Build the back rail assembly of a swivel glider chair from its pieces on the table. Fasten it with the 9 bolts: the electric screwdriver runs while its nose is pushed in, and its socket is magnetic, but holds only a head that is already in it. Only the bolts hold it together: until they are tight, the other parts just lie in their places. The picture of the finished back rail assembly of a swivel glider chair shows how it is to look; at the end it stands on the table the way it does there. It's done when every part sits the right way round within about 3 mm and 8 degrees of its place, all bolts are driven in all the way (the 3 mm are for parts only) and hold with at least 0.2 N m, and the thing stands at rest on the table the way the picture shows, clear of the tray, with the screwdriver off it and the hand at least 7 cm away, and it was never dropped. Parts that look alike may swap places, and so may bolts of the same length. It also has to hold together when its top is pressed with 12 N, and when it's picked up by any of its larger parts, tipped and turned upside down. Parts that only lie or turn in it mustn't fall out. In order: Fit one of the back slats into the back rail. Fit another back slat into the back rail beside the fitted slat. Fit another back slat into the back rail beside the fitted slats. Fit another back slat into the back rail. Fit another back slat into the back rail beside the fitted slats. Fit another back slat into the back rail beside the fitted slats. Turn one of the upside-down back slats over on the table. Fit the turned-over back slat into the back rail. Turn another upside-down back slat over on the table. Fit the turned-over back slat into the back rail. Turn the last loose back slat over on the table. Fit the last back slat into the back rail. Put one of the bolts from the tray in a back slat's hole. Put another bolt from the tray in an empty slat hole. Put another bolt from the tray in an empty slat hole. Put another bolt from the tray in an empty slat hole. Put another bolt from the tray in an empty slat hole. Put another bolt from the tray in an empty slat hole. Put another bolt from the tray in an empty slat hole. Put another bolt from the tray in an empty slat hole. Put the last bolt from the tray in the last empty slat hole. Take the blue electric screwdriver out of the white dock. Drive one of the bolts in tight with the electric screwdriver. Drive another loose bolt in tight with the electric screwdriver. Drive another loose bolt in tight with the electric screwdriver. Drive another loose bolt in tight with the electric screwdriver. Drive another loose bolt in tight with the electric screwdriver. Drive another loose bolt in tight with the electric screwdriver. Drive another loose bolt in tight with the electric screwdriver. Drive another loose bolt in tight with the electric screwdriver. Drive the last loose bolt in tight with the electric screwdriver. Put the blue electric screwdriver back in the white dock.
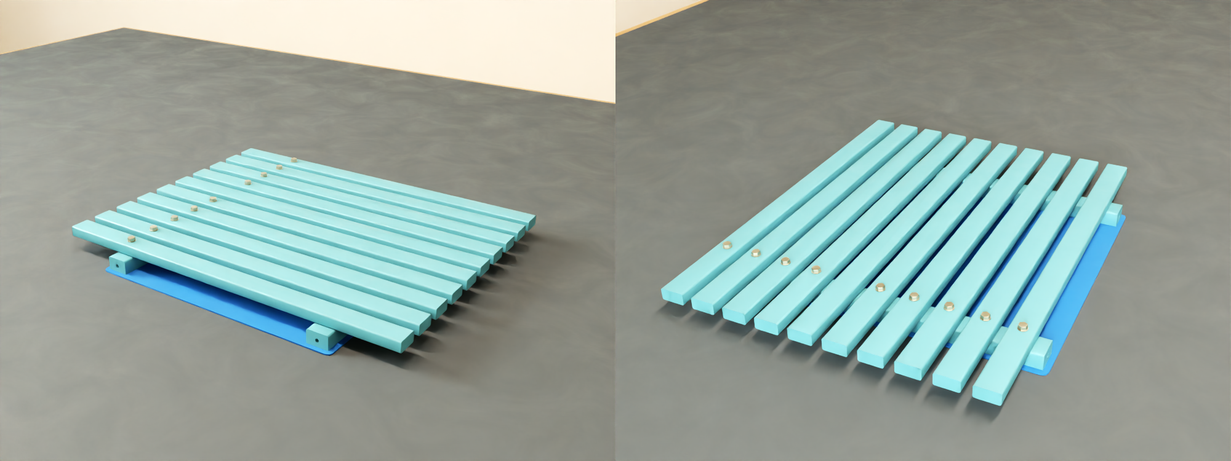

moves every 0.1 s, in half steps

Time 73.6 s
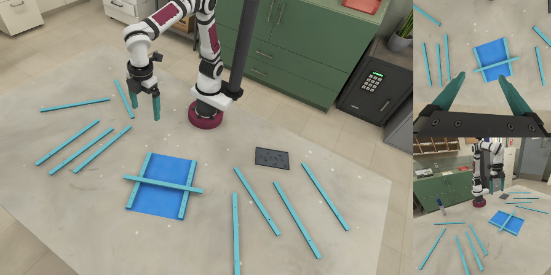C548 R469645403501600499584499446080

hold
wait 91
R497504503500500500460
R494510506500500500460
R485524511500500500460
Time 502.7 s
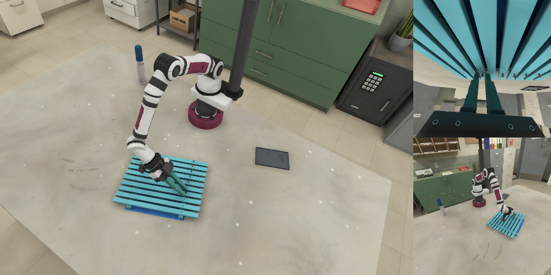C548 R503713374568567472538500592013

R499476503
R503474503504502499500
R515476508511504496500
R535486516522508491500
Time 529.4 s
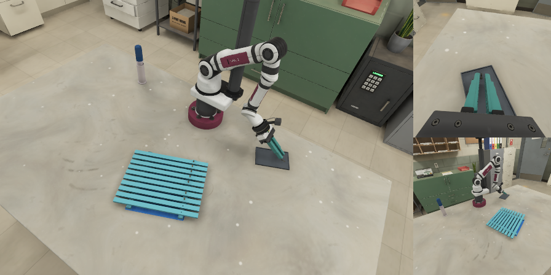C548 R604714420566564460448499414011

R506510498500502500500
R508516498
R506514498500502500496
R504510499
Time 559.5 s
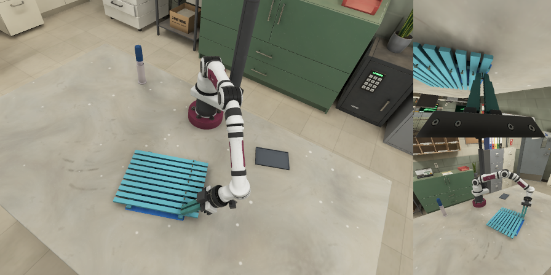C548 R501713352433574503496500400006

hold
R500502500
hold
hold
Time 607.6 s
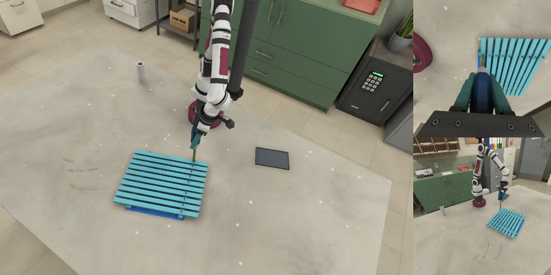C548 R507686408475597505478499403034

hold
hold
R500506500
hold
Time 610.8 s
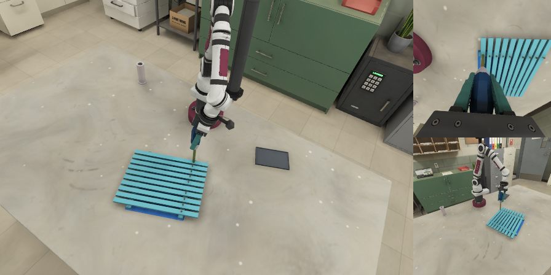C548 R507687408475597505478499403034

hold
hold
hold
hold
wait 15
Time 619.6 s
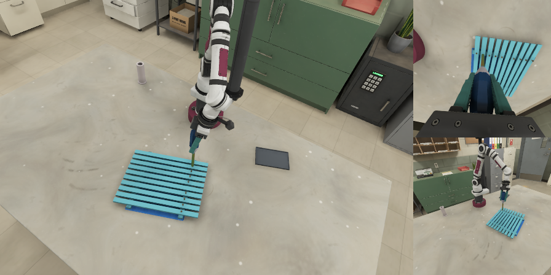C548 R506684402475597501491499400034

R499502498500460500500
R499500498500460500500
R499498498500472500500
R500498500500502500500
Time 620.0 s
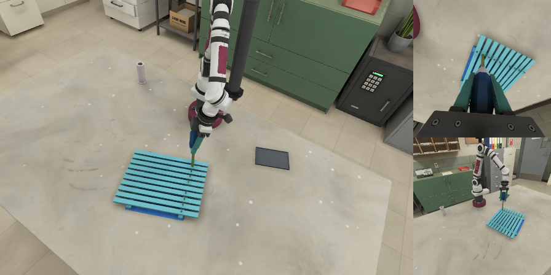C548 R506685401476597494518499402034

R501498502501528502500
R501498502501538502500
R501498502500538500500
R501498502500538500500
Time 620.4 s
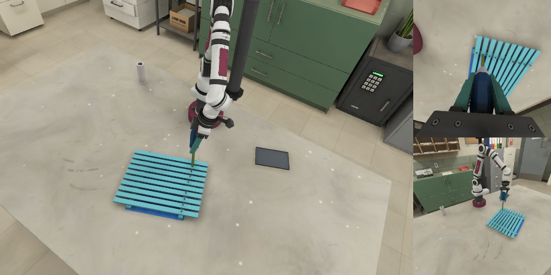C548 R506685402475597501494499400034

R501498502500538500500
R501498502500538500500
R501498502500538500500
R501498504500538500500
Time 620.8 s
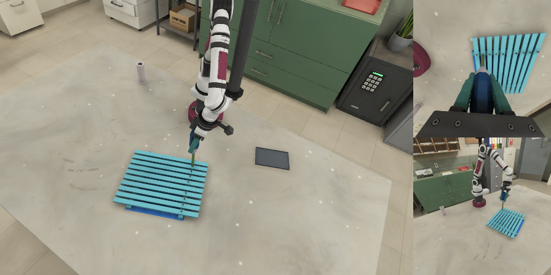C548 R506685402477597508465499406034

R501498502500540500500
R501498502500538500500
R503498501500528500500
R500496500500500500500
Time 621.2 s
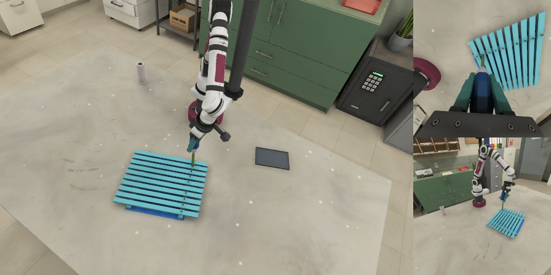C548 R506685403479597514442499419034

R499496498500474500500
R499496498500462500500
R499496498500460500500
R499496498500460500500
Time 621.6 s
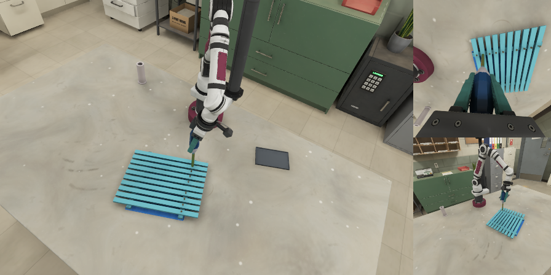C548 R506685402477597508463499407034

R499498498500466500500
R500496500500482500500
hold
hold
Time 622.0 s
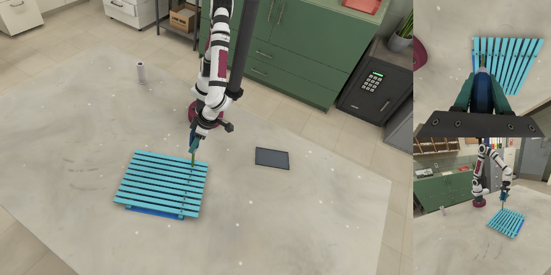C548 R506685402476597504478499402034

hold
hold
hold
hold
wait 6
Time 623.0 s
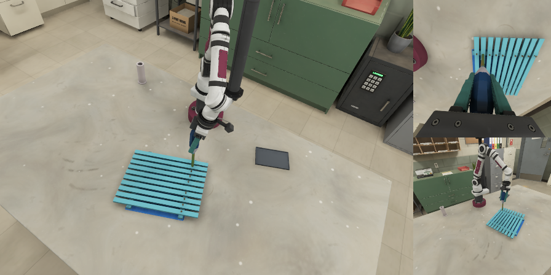C548 R506685402476597504478499403034

hold
hold
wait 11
R500498500
hold
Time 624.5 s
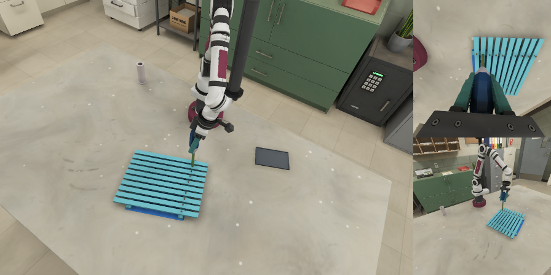C548 R506685402476597504478499403034

R500498500
R499498498
R501498496
R501500496
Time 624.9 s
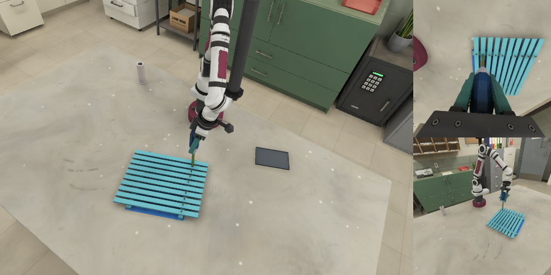C548 R506685402476597505478499403034

R499502498
R499504503
hold
R500506500
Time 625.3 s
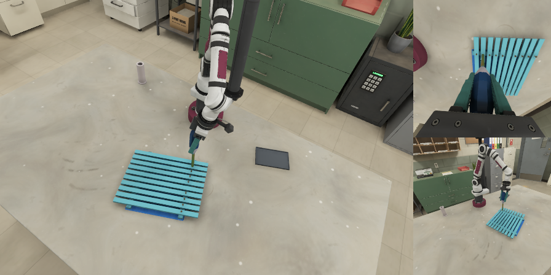C548 R506685402476597505478499403034

hold
R500506500
hold
hold
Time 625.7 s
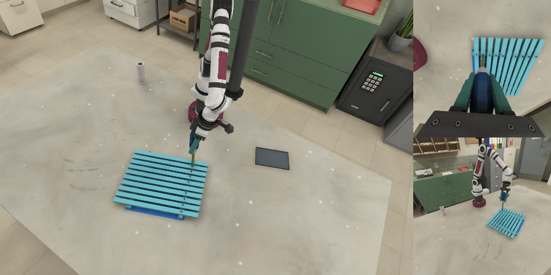C548 R506686402476597505478499403034

hold
hold
hold
R500506500
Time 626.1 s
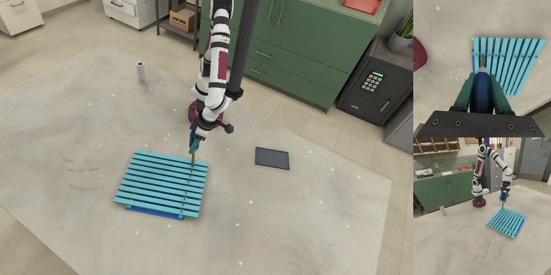C548 R506686402476597505478499403034

hold
hold
hold
hold
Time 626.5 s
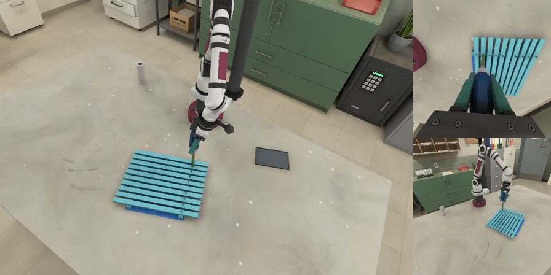C548 R506686402476597505478499403034

hold
hold
hold
hold
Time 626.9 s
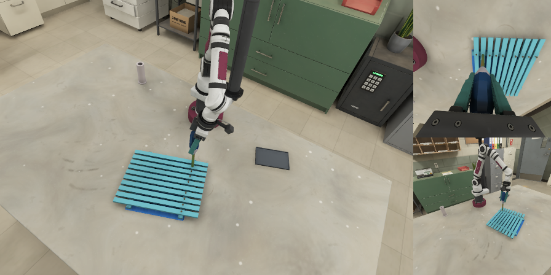C548 R506686402476597505478499403034

hold
hold
hold
hold
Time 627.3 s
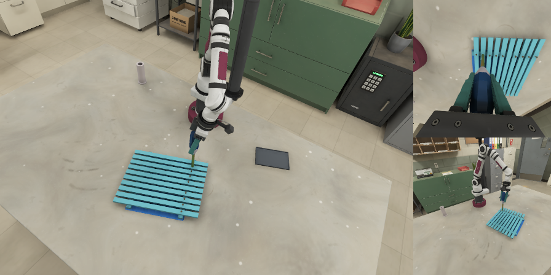C548 R506686402476597505478499403034

hold
hold
hold
hold
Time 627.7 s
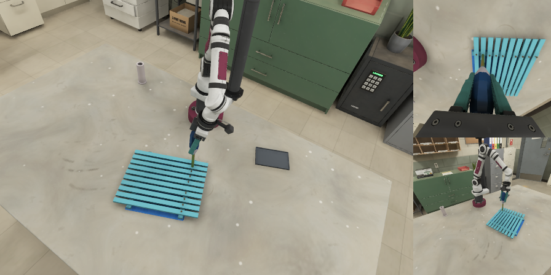C548 R506686402476597505478499403034

hold
hold
hold
hold
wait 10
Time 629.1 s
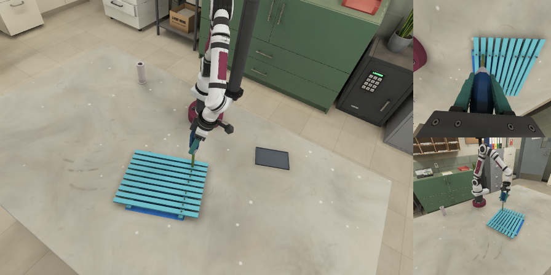C548 R506686402476597505478499403034

hold
R500506500
hold
hold
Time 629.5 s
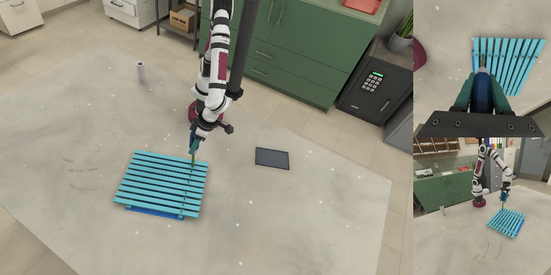C548 R506686402476597505478499403034

hold
hold
hold
R498506501
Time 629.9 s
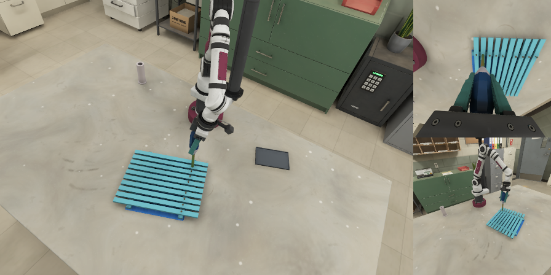C548 R506686402476597505478499403034

hold
R500504500
hold
R500506500
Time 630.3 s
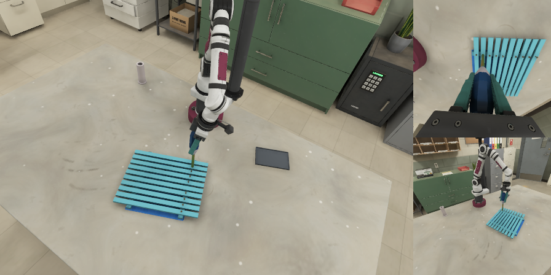C548 R506686402476597505478499403034

hold
hold
hold
hold
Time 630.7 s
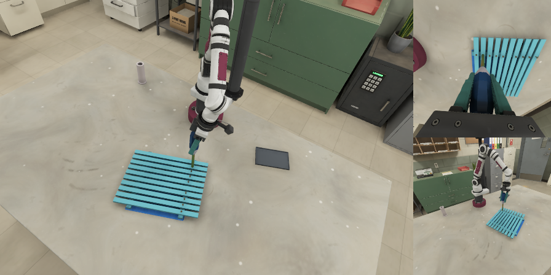C548 R506687402476597505478499403034

hold
hold
R500506500
hold
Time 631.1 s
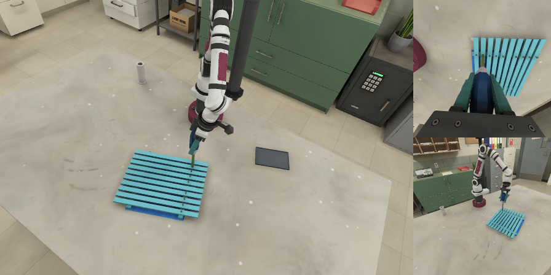C548 R506687402476597505478499403034

hold
hold
hold
R500506500
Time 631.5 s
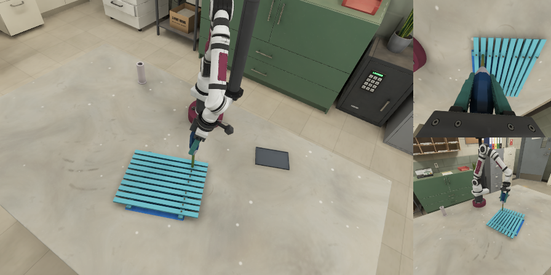C548 R506687402476597505478499403034

hold
R500506500
hold
R500506500500502500500
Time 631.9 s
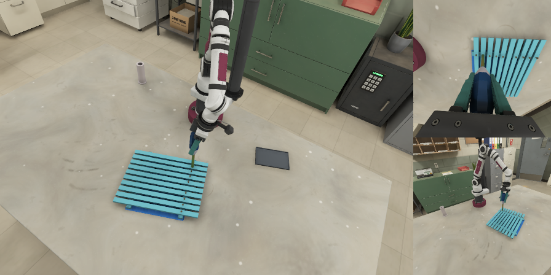C548 R506687402476597505478499402034

hold
R499506503
hold
hold
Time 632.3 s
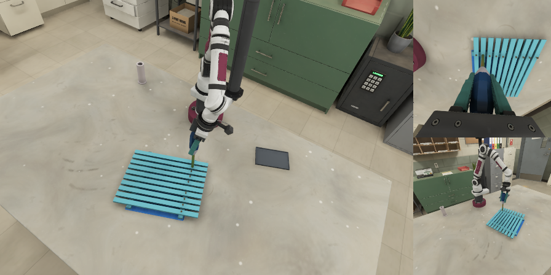C548 R506687402476597504478499402034

hold
hold
hold
hold
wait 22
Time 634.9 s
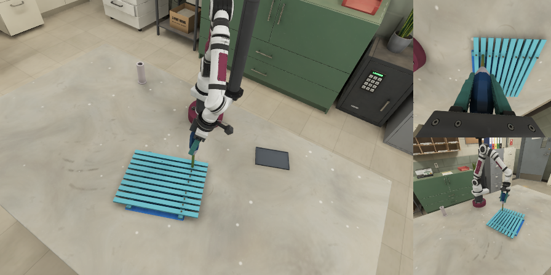C548 R506687402476597504478499402034

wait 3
R500496500
R500488500
R500482500
R499474496
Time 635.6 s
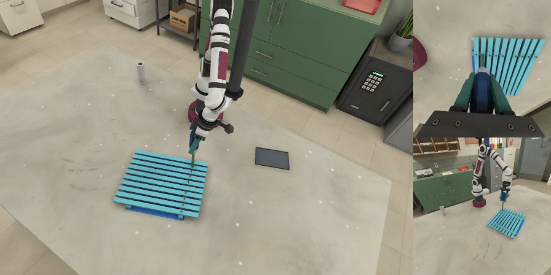C548 R506685402476597505478499402034

R498480486
R495492478
R496498474
R497500476
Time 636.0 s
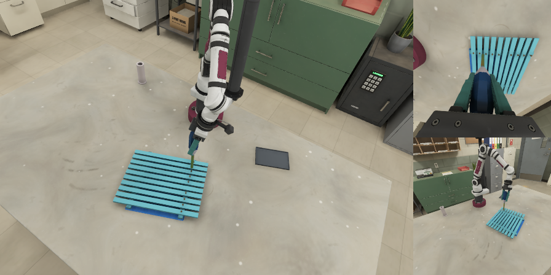C548 R505683398476597505478500403034

R497500484
R498500492
hold
R502500499
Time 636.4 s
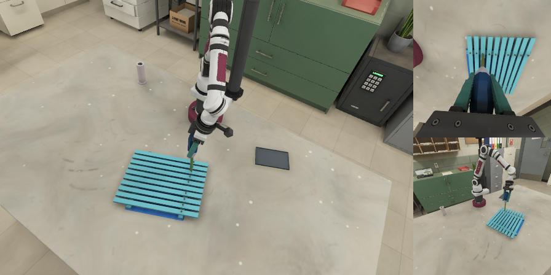C548 R505683396476597505478499403034

R502502499
R500504500
R501504502
R501504502
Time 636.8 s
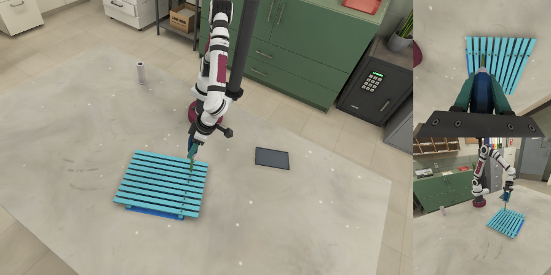C548 R505684396476597505478499402034

hold
hold
R500500500
hold
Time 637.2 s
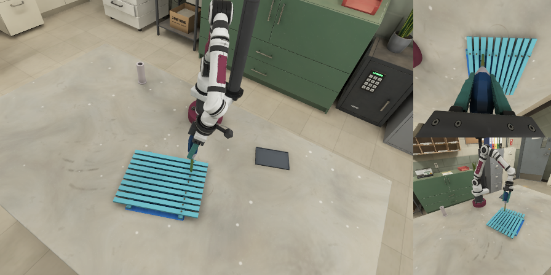C548 R505685396476597505478499402034

hold
hold
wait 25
R499498498
hold
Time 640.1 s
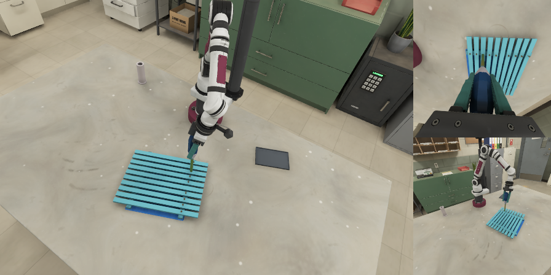C548 R505685396476597505478499402034

R502500499
R501500502
R501500504
hold
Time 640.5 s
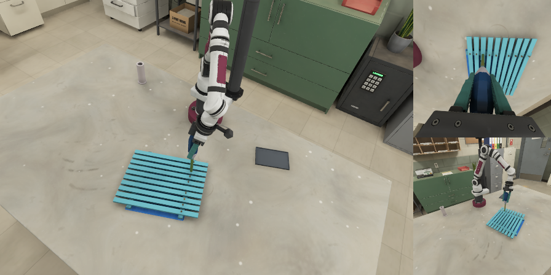C548 R505685396476597504478499403034

R500502500
R499504498
R499506498
R500506500
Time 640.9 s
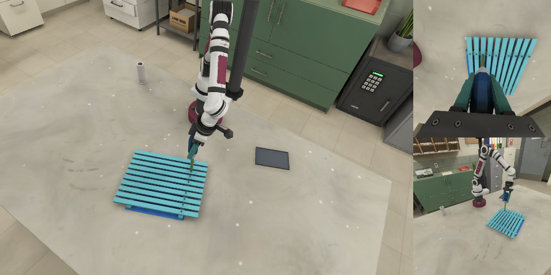C548 R505685396476597505478499403034

R500506500
hold
hold
hold
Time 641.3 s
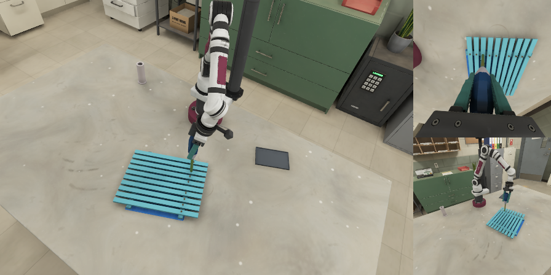C548 R505685396476597505478499402034

R500506500
hold
hold
hold
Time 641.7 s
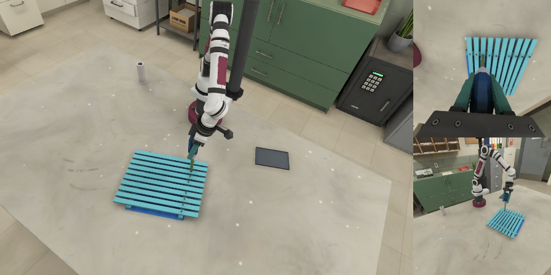C548 R505686396475597505478499402034

hold
hold
hold
hold
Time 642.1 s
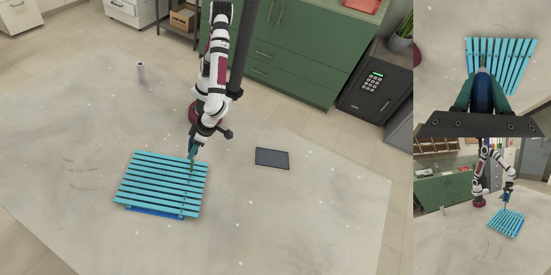C548 R505686396475597505478499402034

hold
hold
hold
hold
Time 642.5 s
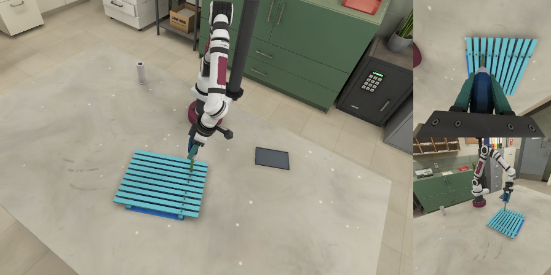C548 R505686396475597505478499402034

hold
hold
hold
hold
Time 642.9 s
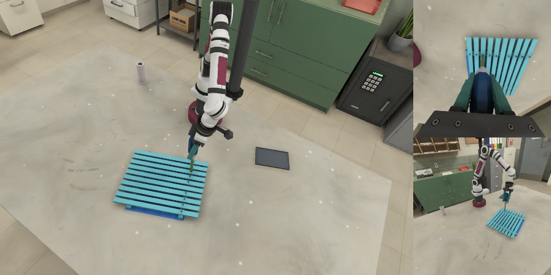C548 R505686396475597505478499402034

hold
hold
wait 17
R500506500
R501506502
